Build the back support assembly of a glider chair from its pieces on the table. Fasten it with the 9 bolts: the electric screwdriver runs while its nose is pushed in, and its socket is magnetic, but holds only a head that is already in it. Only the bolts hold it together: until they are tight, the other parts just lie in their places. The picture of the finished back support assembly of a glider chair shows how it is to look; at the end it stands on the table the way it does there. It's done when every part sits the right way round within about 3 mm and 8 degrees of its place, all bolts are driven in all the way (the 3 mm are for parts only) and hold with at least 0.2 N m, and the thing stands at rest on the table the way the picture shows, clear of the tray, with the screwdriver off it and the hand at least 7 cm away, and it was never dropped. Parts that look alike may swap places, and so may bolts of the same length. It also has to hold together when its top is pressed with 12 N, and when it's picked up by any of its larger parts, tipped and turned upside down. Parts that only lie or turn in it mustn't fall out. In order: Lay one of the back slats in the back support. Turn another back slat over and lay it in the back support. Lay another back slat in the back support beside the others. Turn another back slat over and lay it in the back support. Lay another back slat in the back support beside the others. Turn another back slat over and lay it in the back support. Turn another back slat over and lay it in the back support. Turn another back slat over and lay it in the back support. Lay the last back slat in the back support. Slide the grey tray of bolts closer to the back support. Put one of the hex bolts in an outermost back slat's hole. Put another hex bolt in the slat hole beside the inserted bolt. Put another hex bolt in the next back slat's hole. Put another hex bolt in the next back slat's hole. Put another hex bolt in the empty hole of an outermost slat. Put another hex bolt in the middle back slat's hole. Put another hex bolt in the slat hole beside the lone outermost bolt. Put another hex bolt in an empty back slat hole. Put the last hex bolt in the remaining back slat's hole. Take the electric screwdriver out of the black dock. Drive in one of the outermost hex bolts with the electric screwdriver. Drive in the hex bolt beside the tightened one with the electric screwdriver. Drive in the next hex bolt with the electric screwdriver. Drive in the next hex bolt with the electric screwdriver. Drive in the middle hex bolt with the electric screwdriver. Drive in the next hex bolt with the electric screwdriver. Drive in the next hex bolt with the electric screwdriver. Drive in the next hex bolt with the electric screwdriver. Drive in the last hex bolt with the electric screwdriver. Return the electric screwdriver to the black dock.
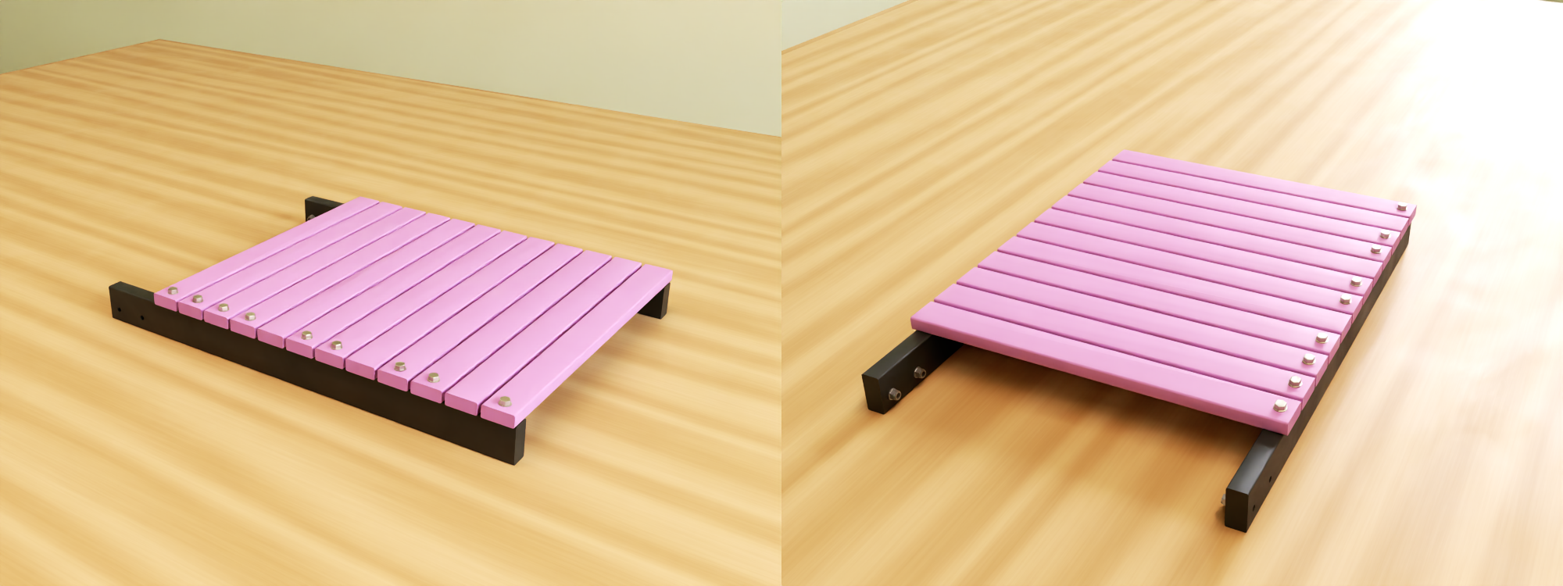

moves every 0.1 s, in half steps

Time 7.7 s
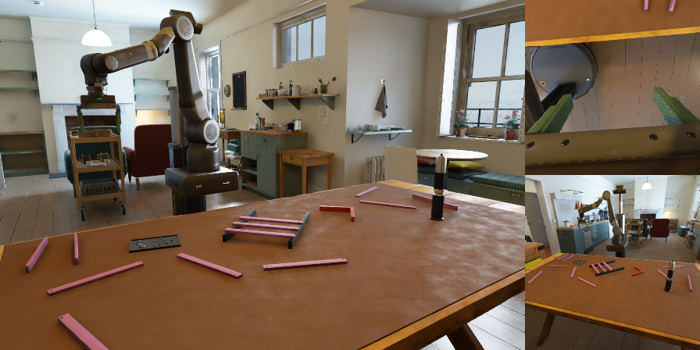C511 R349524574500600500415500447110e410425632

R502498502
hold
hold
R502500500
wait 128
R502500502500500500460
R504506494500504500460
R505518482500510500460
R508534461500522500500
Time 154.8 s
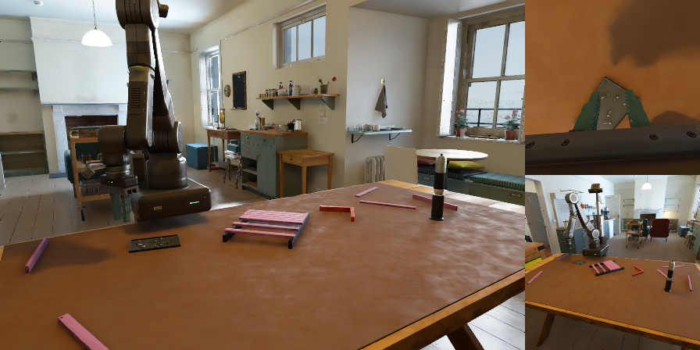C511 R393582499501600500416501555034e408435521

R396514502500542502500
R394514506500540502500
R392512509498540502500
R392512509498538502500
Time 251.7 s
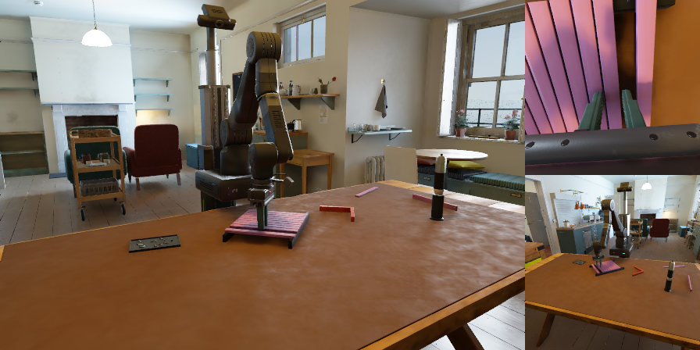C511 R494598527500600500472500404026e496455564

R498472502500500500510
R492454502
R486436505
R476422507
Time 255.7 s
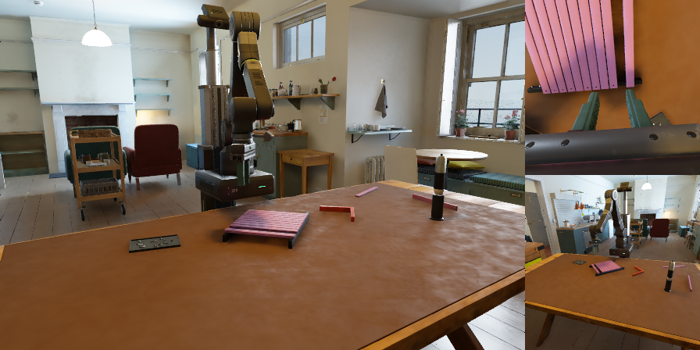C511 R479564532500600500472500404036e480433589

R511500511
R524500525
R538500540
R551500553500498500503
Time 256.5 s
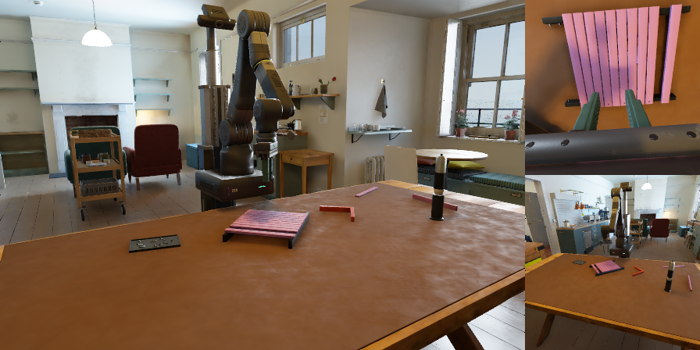C511 R500565553500600499473499404034e487429601

R573506578500498500500
R571506578500498498500
R571506576502496498500
R573506578
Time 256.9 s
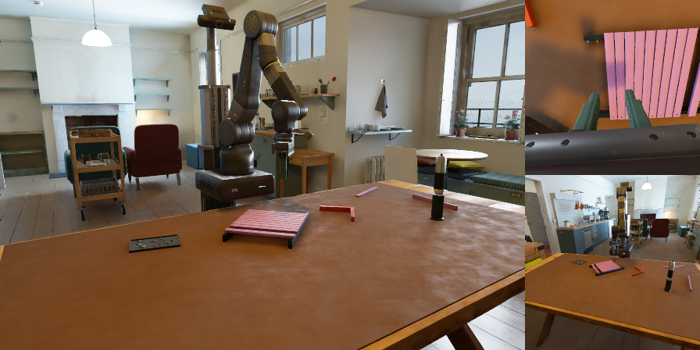C511 R516566569500600499476499403034e494428610

R575506578
R575506578500498498500
R575506576
R575508574502498498500
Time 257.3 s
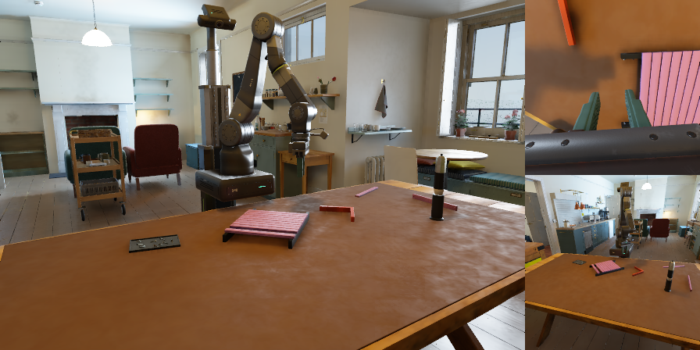C511 R532568586500600499477499403034e501428618

R573508574502496500500
R571506574
R571504576502498498500
R571506576502498498500
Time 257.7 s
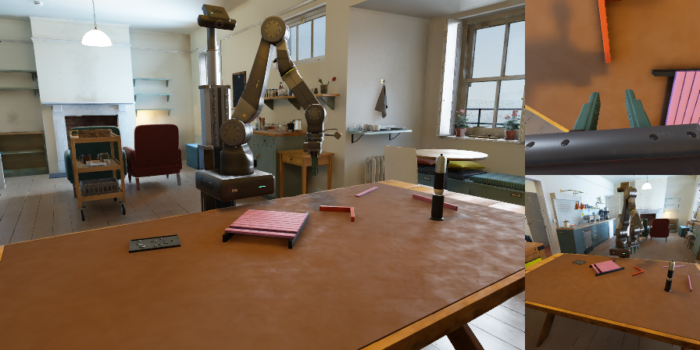C511 R547569602500600499479500402034e508430626

R575506576
R577506575502498500500
R577506575502496498500
R577506575
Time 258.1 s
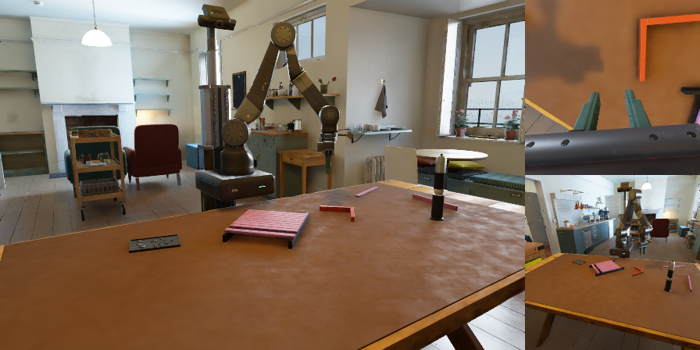C511 R564571618500600500481500402034e516433634

R577506573500498500500
R576508571500498500500
R576508571502498498500
R573506574502498498500
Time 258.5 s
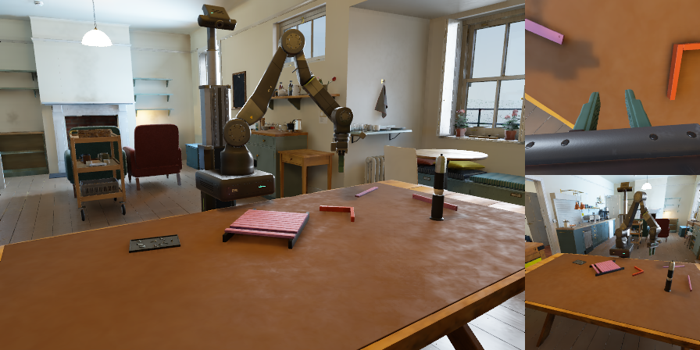C511 R578572632500600500482500402034e525438643

R571504576502496500500
R569504576
R568504570
R564502564500498498500
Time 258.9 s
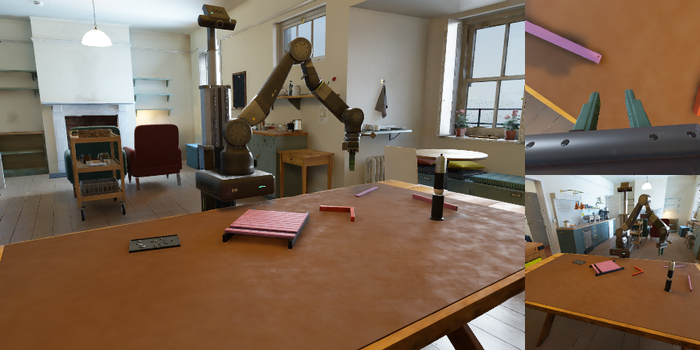C511 R595574650500600500483500401034e533445651

R553502553
R543500541
R530500528
R519500521
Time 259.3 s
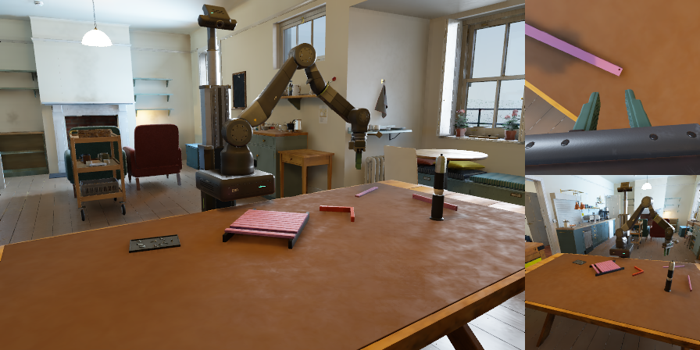C511 R604574658501600500484500401034e537450656

R509500509
hold
hold
hold
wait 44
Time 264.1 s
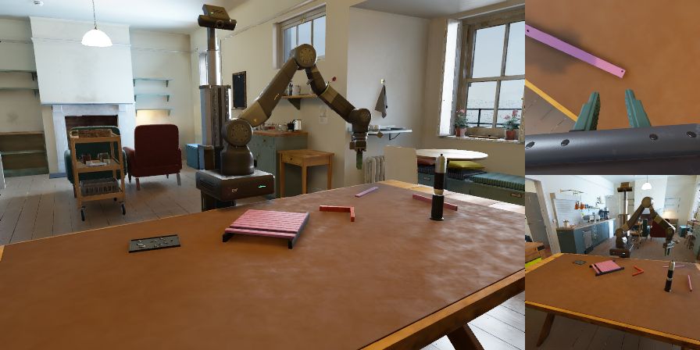C511 R605574659501600500484500401034e538451657

R498502500504504502500
R498508498510514501500
R496516498520526503500
R494520500528538504500
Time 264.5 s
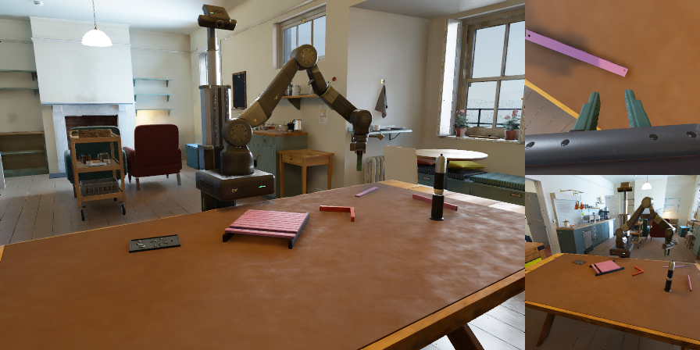C511 R604576659500600508474507404034e539451654

R494522500532546506500
R492524498537554508500
R494524498539558510500
R496522496539558510500
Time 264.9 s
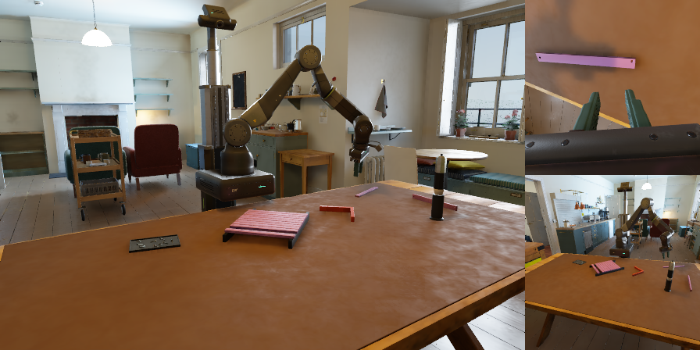C511 R603582659502594533439527425034e543454646

R496522496539558512500
R496522496537558512500
R496524496535558514500
R498524494535558516500
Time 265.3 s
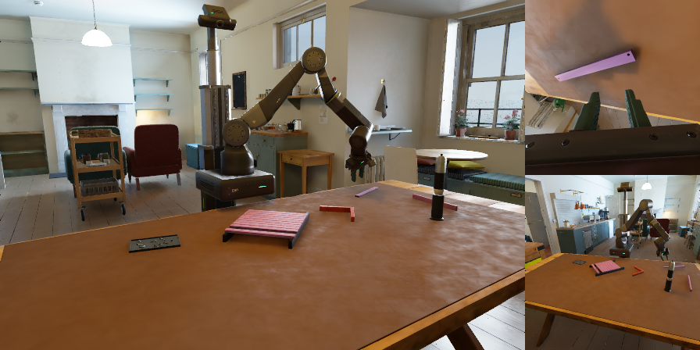C511 R603587658513583554412535467034e547457637

R498526494535558516500
R498526492535560516500
R498528492533560518500
R499530490531558518500
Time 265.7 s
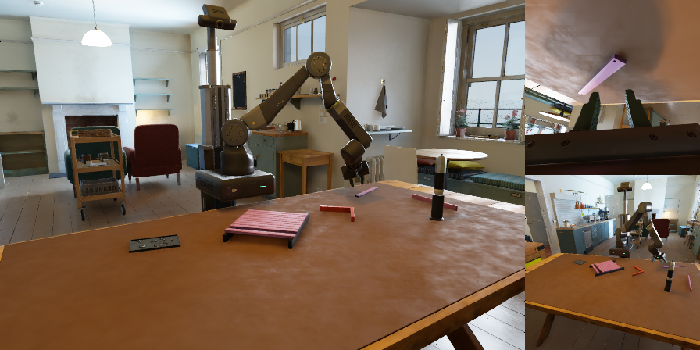C511 R603593656530571564405525517034e552463628

R502532492529556518500
R502530494527552516500
R502524496521542515500
R500520496517532511500
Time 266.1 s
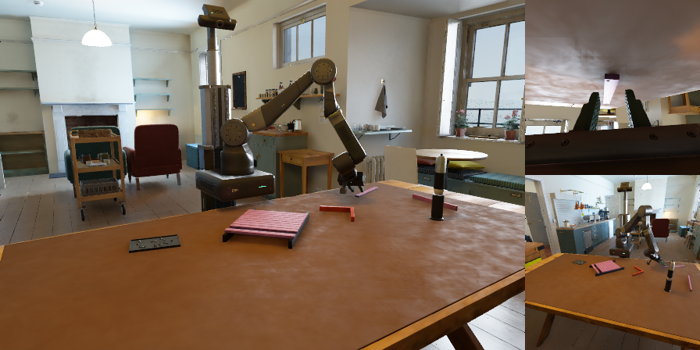C511 R603600655546563562416507554034e556470622

R500516498510520507500
R498516498504510504500
R498514500
R498512500500502500487
